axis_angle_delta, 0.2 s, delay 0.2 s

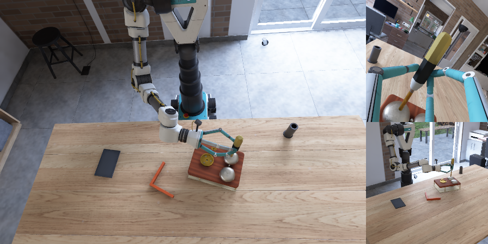R 606 202 975, 25 97 -6, 97 -25 1, 18, tips 0 -24 198, 4 10 195, -3 10 195. Base. Camera 951 65 1808, -49 -9 -86, -2 100 -9

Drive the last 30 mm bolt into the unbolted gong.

position: -0.1 -0.2 -0.4; rotation: -1.00 0.03 0.00 0.3; gripper: 1.9; thumb: 0.0 3.2 -1.2; index: -2.1 -2.0 -1.3; middle: 2.0 -2.0 -1.2
base: 0.0 0.0 0.0
